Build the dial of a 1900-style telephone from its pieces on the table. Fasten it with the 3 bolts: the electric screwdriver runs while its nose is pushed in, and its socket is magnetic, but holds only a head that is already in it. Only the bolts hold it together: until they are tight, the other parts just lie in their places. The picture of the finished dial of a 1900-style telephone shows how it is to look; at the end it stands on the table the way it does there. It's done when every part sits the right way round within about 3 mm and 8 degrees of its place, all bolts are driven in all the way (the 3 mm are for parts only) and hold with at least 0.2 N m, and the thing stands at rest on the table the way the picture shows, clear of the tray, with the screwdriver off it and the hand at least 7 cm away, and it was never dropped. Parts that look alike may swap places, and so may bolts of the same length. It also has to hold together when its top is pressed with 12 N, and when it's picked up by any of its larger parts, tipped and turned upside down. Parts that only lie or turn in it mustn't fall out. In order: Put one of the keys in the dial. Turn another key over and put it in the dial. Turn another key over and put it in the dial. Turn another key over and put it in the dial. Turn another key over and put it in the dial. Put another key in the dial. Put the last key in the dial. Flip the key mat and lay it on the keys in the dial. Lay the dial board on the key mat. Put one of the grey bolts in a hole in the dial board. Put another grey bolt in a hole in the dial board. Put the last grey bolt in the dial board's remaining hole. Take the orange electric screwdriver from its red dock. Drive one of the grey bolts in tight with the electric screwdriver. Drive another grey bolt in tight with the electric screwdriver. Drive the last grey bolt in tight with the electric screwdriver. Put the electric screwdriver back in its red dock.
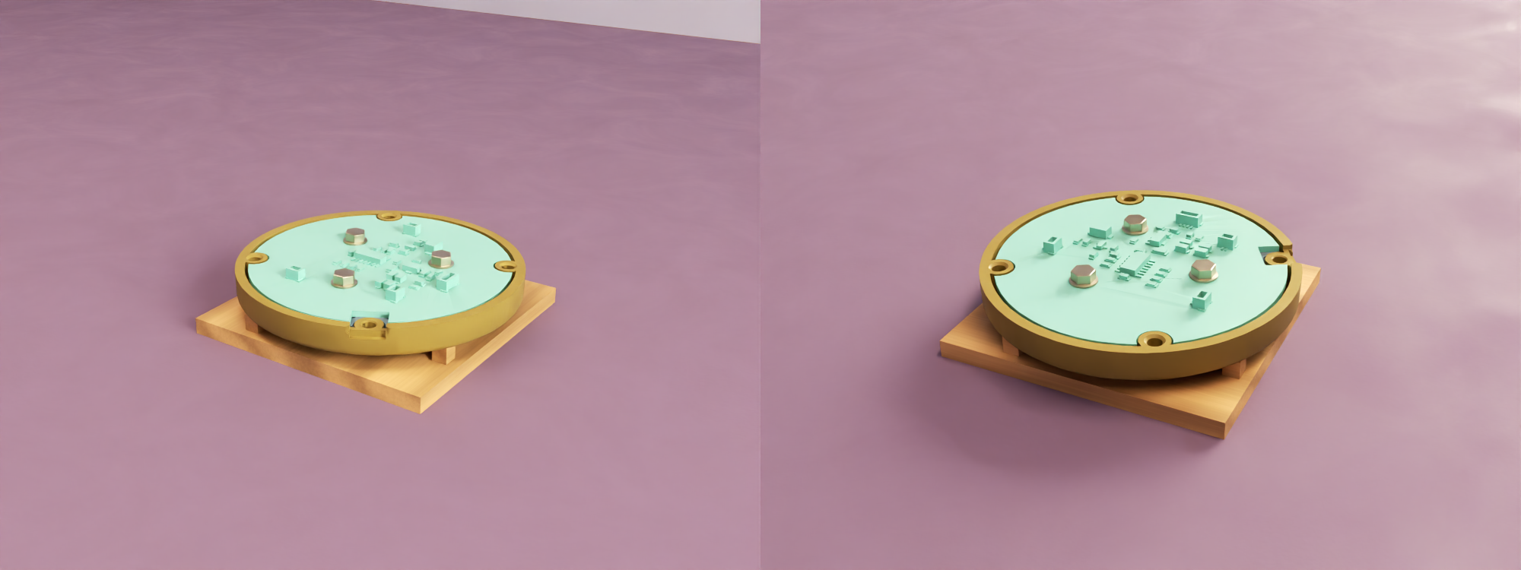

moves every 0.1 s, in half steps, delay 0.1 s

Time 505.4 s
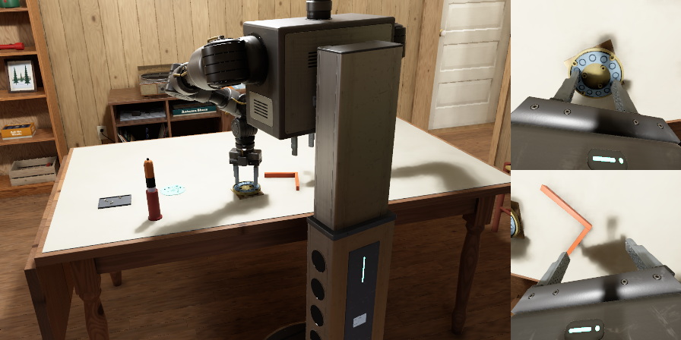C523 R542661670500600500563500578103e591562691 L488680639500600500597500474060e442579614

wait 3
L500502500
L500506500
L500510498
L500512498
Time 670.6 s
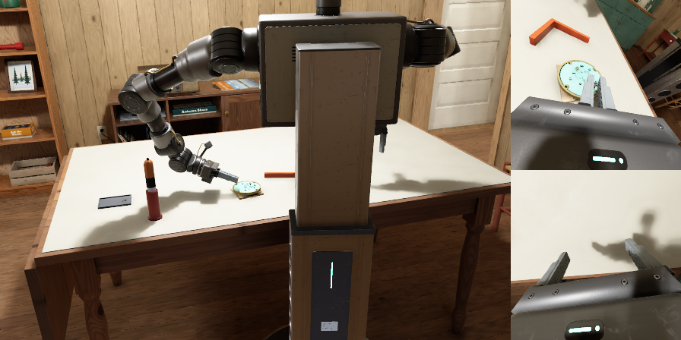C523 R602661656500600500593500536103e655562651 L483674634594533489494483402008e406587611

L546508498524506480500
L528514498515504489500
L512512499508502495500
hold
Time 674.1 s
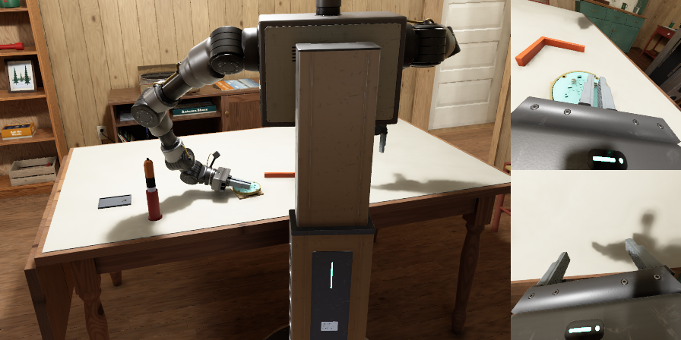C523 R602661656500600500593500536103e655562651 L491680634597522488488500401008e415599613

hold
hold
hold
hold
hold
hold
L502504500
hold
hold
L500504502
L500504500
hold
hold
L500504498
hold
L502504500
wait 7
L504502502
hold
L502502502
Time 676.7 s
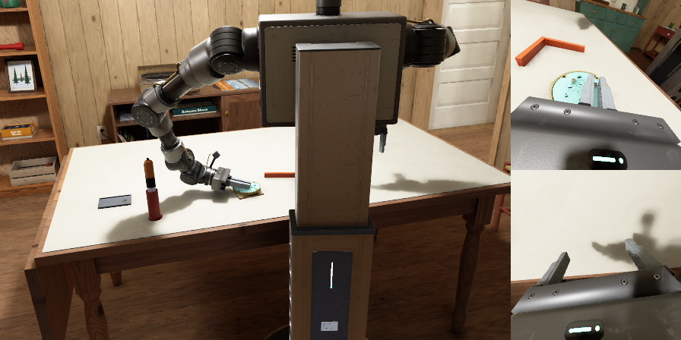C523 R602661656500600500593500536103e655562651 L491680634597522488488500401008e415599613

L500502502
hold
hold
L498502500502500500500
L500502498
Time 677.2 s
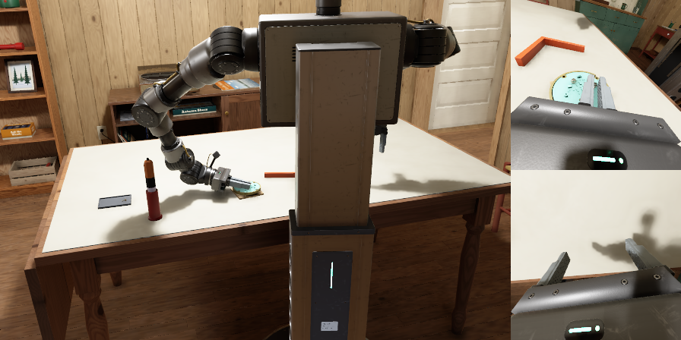C523 R602661656500600500593500536103e655562651 L491680634597522488488500401008e415599613

hold
L502502498
hold
hold
L502502500
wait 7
L504504500
L504504502
hold
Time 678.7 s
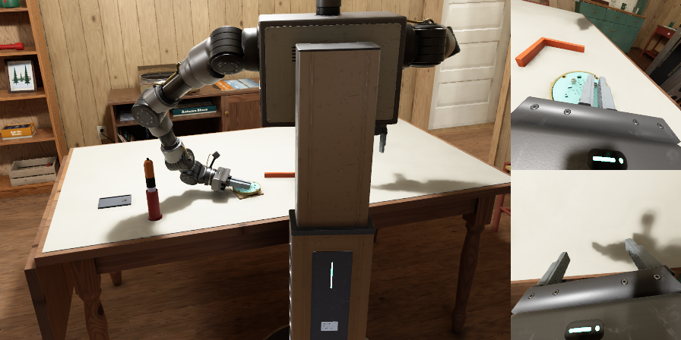C523 R602661656500600500593500536103e655562651 L491680634597522488488501401008e415599613

L502502504
L500502504
L498502502
L498502500
L498502498
hold
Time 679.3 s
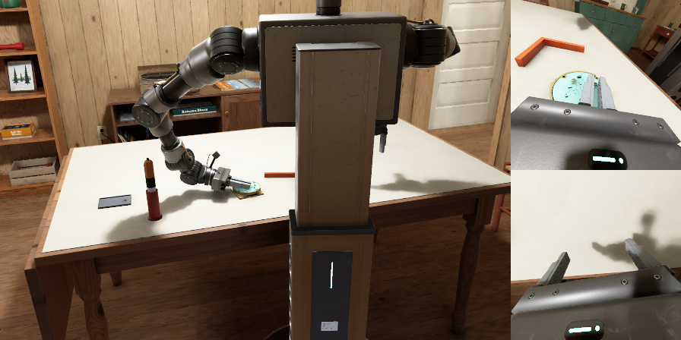C523 R602661656500600500593500536103e655562651 L491680634597522488487500401008e415599613

L500502496
L502504498
hold
L502502500
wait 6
L502502500500500500506
hold
hold
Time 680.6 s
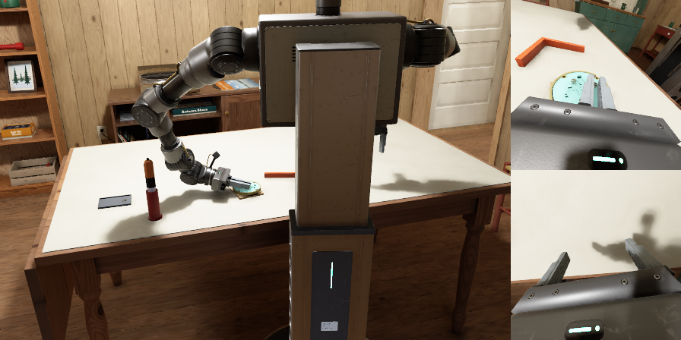C523 R602661656500600500593500536103e655562651 L491680634597522488488501401008e415599613

hold
hold
hold
hold
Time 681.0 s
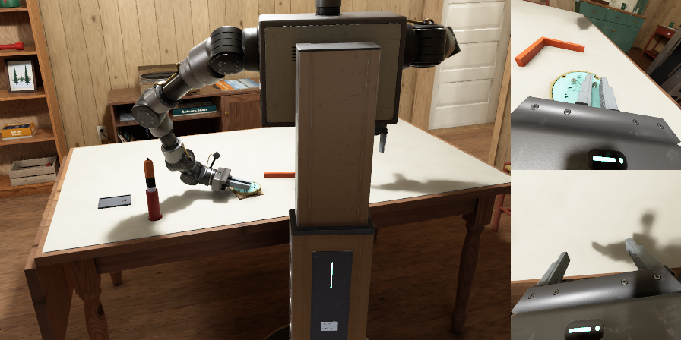C523 R602661657500600500593500536103e655562651 L492680634597522488488501401014e415599613

hold
hold
hold
hold
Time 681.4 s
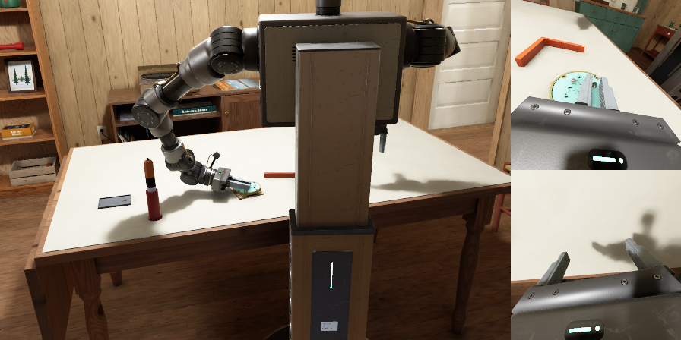C523 R602661656500600500593500536103e655562651 L492680634597522488488501401014e415599613

hold
hold
hold
hold
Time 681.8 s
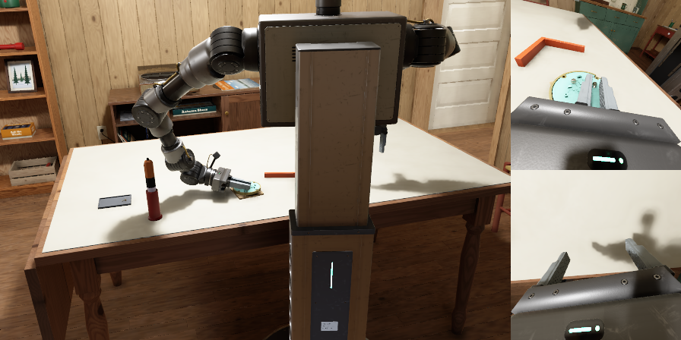C523 R602661656500600500593500536103e655562651 L492680634597522488488501401014e415599613

hold
hold
hold
hold
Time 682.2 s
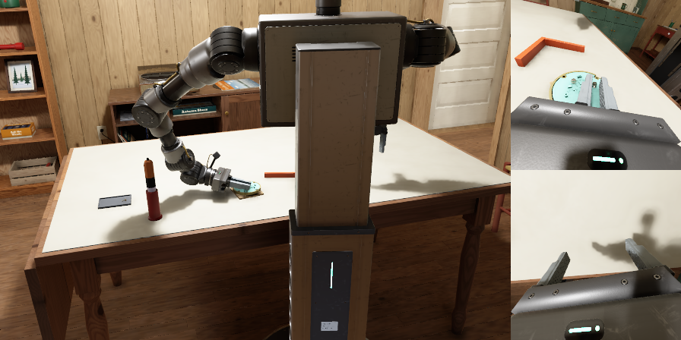C523 R602661656500600500593500536103e655562651 L492680634597522488488501401014e415599613

hold
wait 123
L498496500
L496482500498500502500
L486472501499500506500
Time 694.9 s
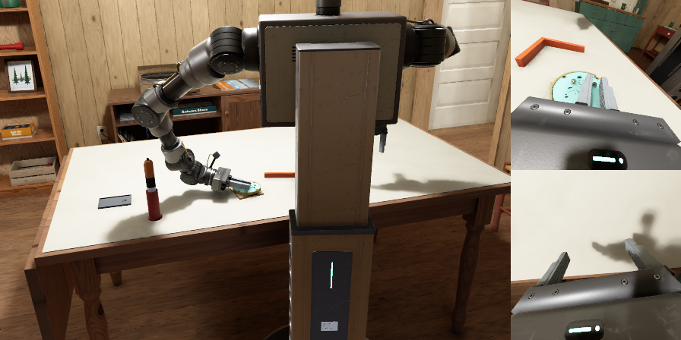C523 R602661657500600500593500536103e655562651 L491680634597522488488500401014e415599613

L460470503499498512500e466446507
L432478506498498520500
L408488506496496526500
L396494507497496530500
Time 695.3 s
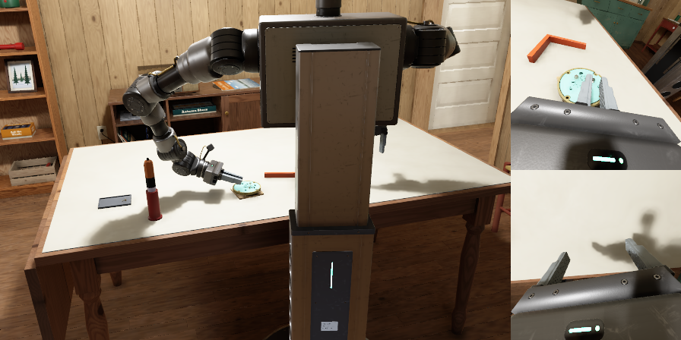C523 R602661656500600500593500536103e655562651 L482675635594532489489498401014e409590614

L390500505497496532500
L390502507497496532500
L388504509495496533500e474452482
L388504509495494533500
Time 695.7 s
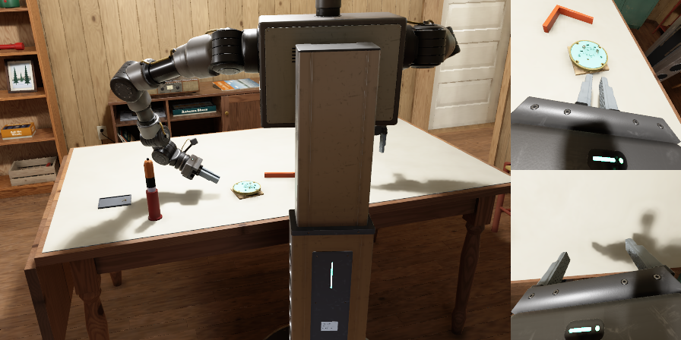C523 R602661656500600500593500536103e655562651 L460675636585551491494494400014e402577611

L390502509497494532500
L388500509499494534500e482466479
L388500509499494534500
L386500508499492534500
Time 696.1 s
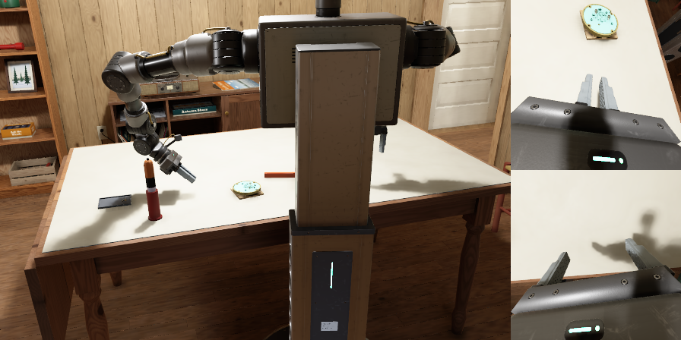C523 R602661657500600500593500536103e655562651 L438675638572569494500491400014e398569607

L386502506499492532500
L386502500499492532500
L389500489499492534500
L390498479499490534500e485486465
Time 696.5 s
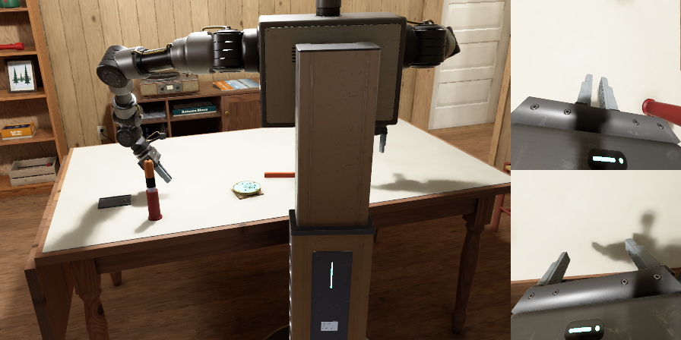C523 R602661657500600500593500536103e655562651 L415675639555583497508491401014e395564604

L391498471501490532500
L393500463501490532500
L394500461501492532500
L400500460501492530500
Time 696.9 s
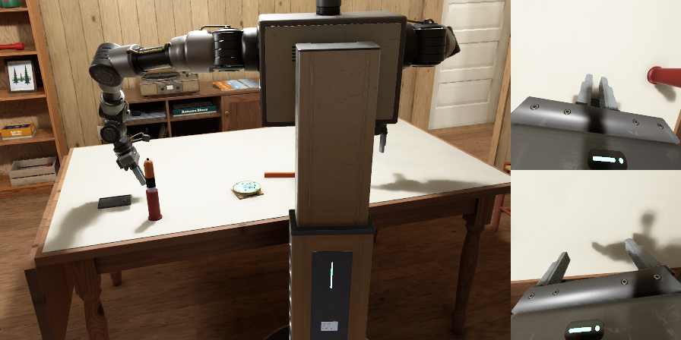C523 R602661656500600500593500536103e655562651 L393675633535594501517494402014e392561596

L410504461502492526500e489500459
L425512466502492522500
L444522473501494518500
L465528485501496512500
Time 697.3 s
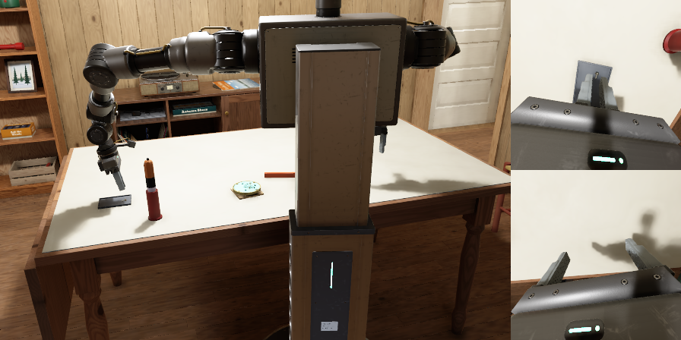C523 R602661656500600500593500536103e655562651 L376676625519598503522499403014e390561589

L481530492
L496524496
hold
hold
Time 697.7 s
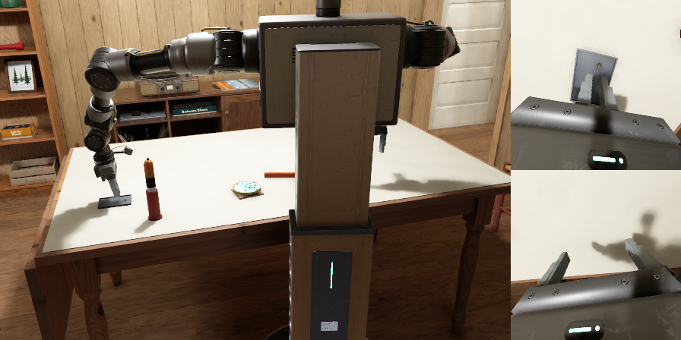C523 R602661657500600500593500536103e655562651 L373682624516599503524499403014e391563590

hold
hold
hold
hold
hold
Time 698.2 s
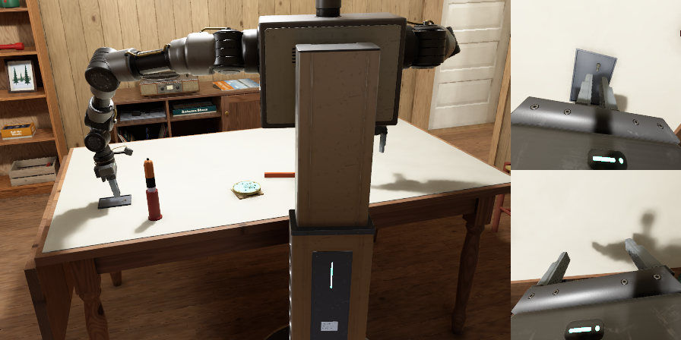C523 R602661656500600500593500536103e655562651 L373682624515599503524500403014e391564590

hold
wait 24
L506502501
L514504503
L525506506
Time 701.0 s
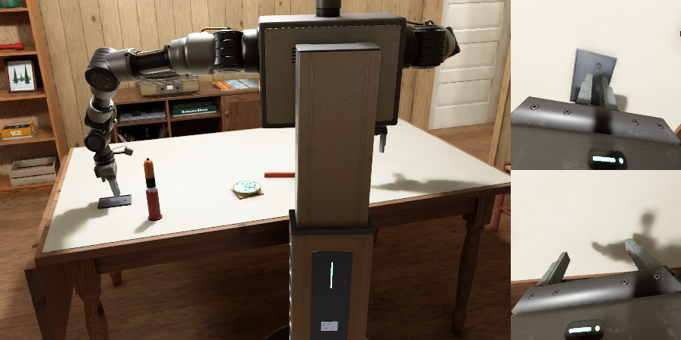C523 R602661656500600500593500536103e655562651 L373682624515599503524500403014e391564590

L531508505
L531512505
L524518504
L518520504
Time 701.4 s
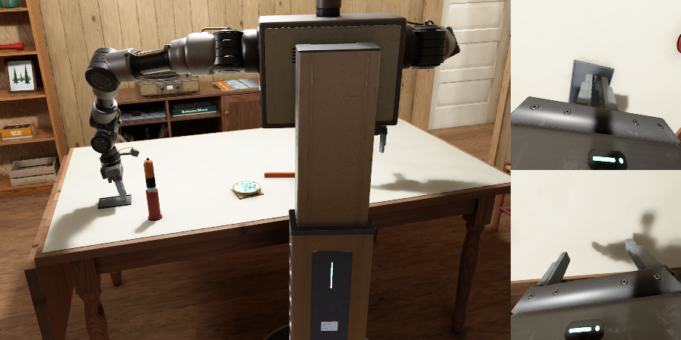C523 R602661656500600500593500536103e655562651 L378683625515599503524500403014e391564591

L510518503
L504512502
hold
hold
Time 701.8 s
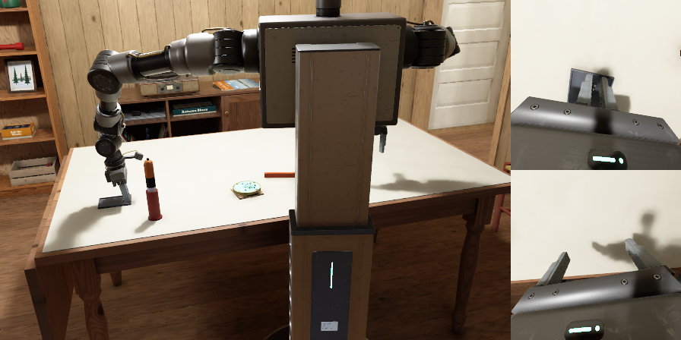C523 R602661657500600500593500536103e655562651 L381687625515599503524500403014e392566592

hold
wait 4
L498500500502500500494
hold
hold
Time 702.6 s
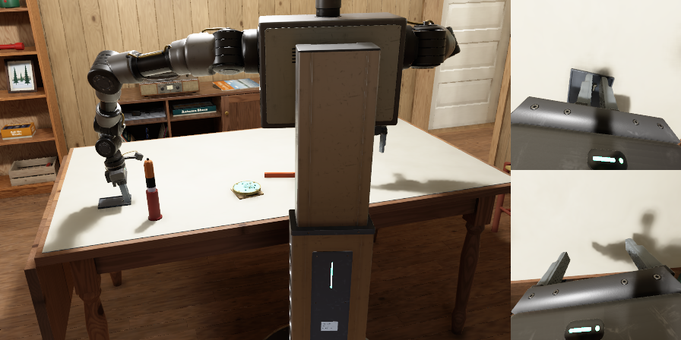C523 R602661656500600500593500536103e655562651 L381687625516599504524500403014e392566592

hold
L500500498498500500497
hold
L502500500500500500497
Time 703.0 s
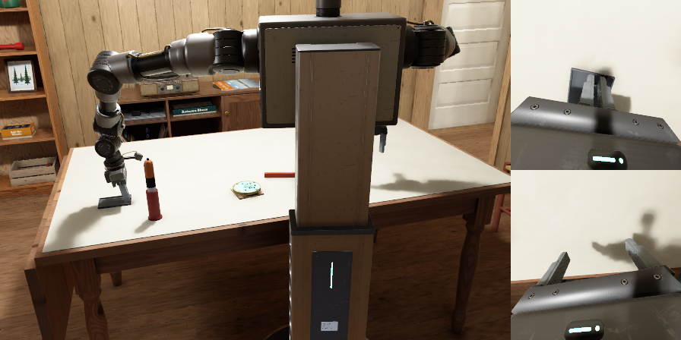C523 R602661656500600500593500536103e655562651 L381687625516599504524500403008e392566592

hold
hold
hold
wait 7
L500490500
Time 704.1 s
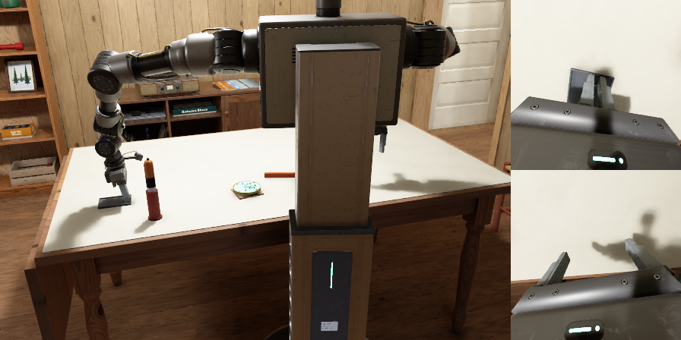C523 R602661656500600500593500536103e655562651 L381687625516599504524500403008e392566592

L500474500
L508454505500502498500
L525438514499504492500
L553444530499506482500
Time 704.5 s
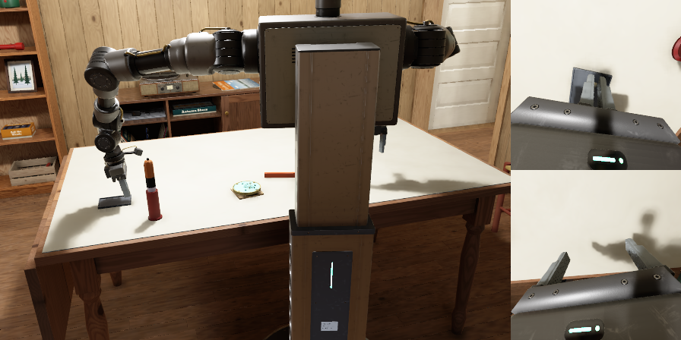C523 R602661657500600500593500536103e655562651 L382681626517599504523500403008e391563590

L582464545498508472500
L605484553497512464500
L613496551497512462500
L616502540497512460500
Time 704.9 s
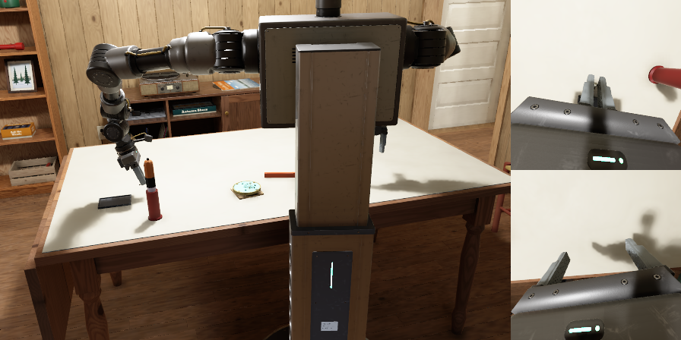C523 R602661656500600500593500536103e655562651 L399674634535594501516495401008e391561592

L619502528499512460500
L620500516501512460500
L621498508501510460500
L623500502501510460500
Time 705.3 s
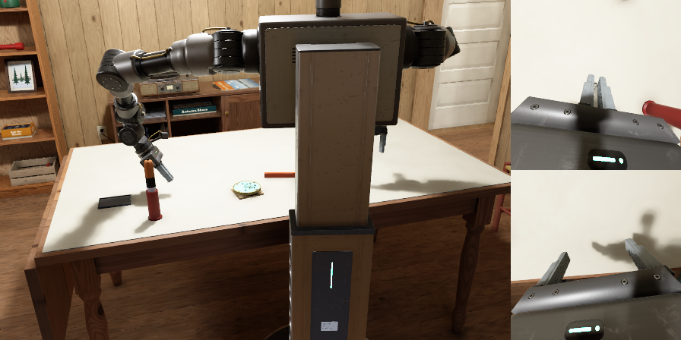C523 R602661656500600500593500536103e655562651 L422675640559581496506491401008e395566601

L623500502503510460500
L622498500503510460500
L622496500503508460500
L622498500505508459500
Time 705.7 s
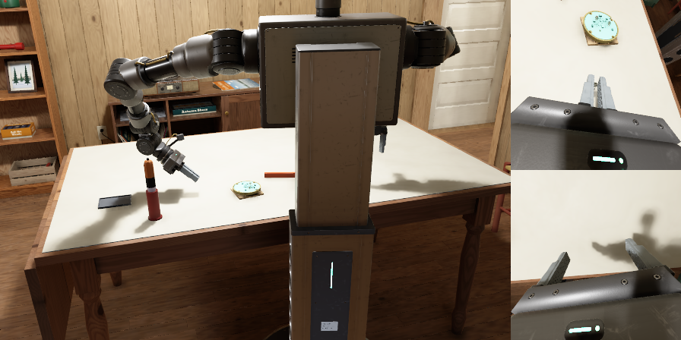C523 R602661657500600500593500536103e655562651 L447675640578562492496491400008e398574605

L620498500504506457500
L614498498505506459500
L602498499505504463500
L588500499503502470500
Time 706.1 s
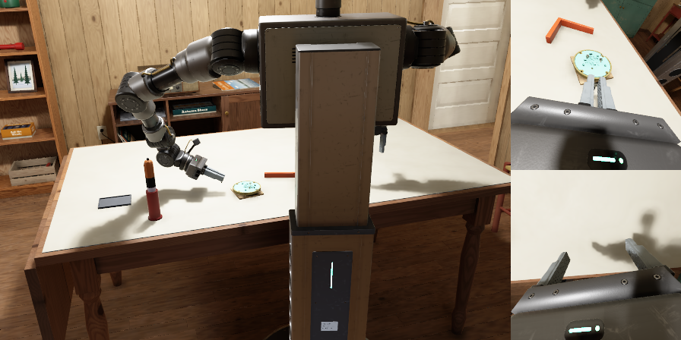C523 R602661657500600500593500536103e655562651 L470674640592538489490496401008e404585609

L572504498504502476500
L552510500502502482500
L532514501
L514514501501500494500
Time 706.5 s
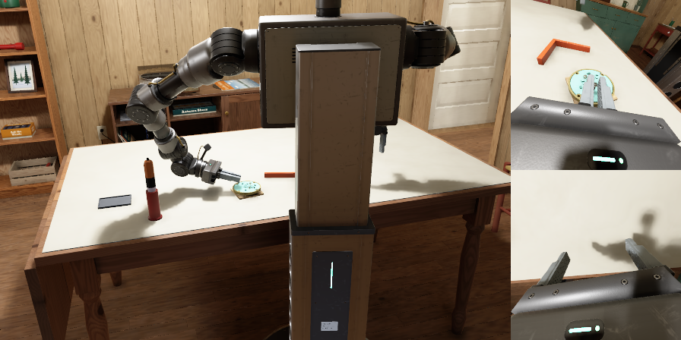C523 R602661656500600500593500536103e655562651 L483676639596524488487499401008e410595611

hold
hold
L500498500
hold
hold
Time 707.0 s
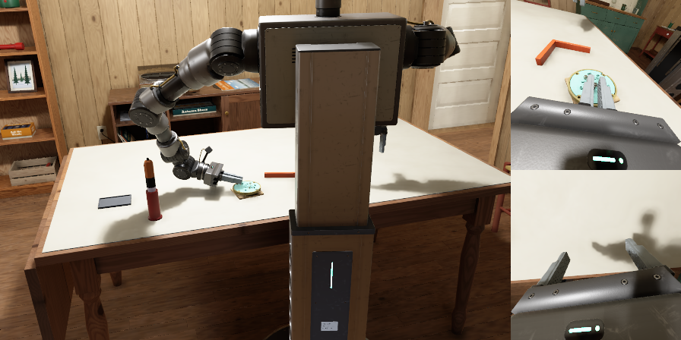C523 R602661656500600500593500536103e655562651 L484677639597522488487500401008e412598611

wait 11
L500502500
L500506500
L500510500502502502500
L500510500
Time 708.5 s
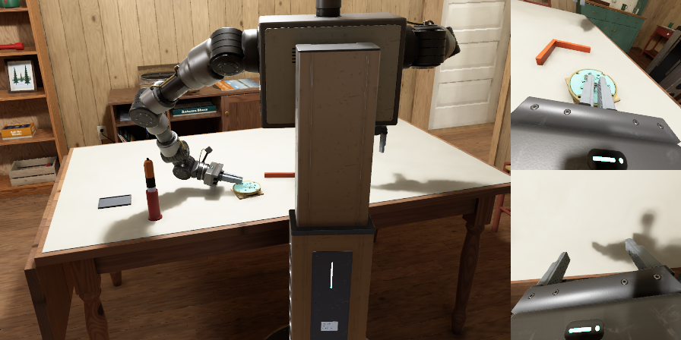C523 R602661656500600500593500536103e655562651 L484677640597522488488500401008e413598611

L500508500
L500504500
hold
hold
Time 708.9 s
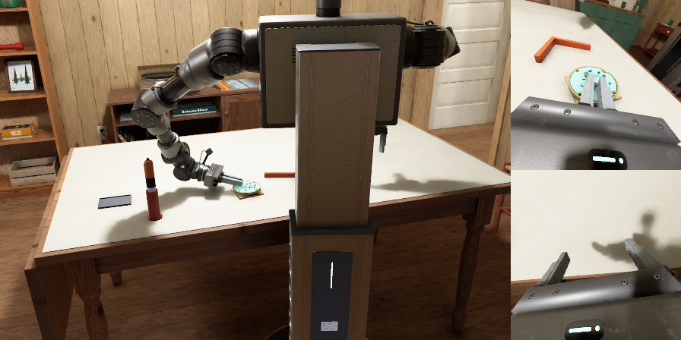C523 R602661657500600500593500536103e655562651 L484679640596523487487501401008e414599612

hold
hold
hold
L500502500
L500504500
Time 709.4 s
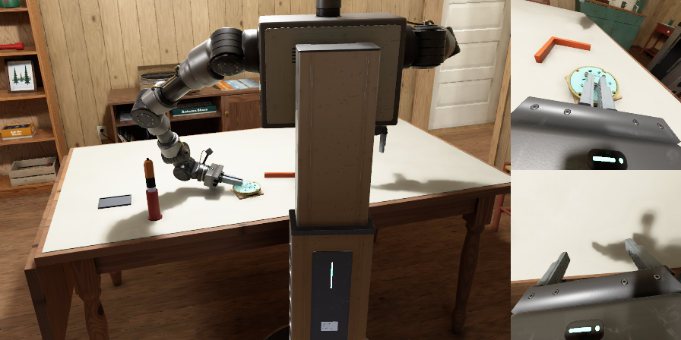C523 R602661657500600500593500536103e655562651 L484679640596523487487501401008e414599612

L502506500
L500506500
L500504500
L500504500
